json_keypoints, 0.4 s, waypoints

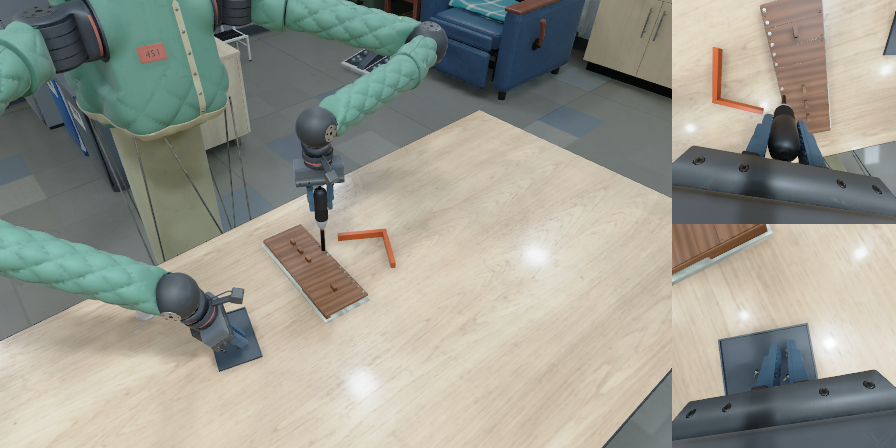R 748 -207 795, 10 45 -89, 97 -24 -2, 11. L 633 105 934, 0 0 -100, -50 -86 0, 32. Base. Camera 1422 -450 1693, -61 46 -65, 62 78 -2
{"right": {"points": [736.6, -260.8, 902.2, 733.2, -203.3, 795.8, 763.0, -210.7, 795.2]}, "left": {"points": [632.4, 104.8, 1053.7, 619.5, 82.6, 933.6, 645.9, 127.8, 933.8]}, "base": [0.0, 0.0, 0.000]}

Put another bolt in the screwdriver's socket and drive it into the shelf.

{"right": {"points": [743.6, -223.5, 917.4, 732.1, -209.0, 798.0, 758.1, -221.1, 797.4]}, "left": {"points": [632.3, 106.8, 1050.2, 627.7, 98.3, 930.2, 637.8, 115.5, 930.3]}, "base": [0.0, 0.0, -0.001]}
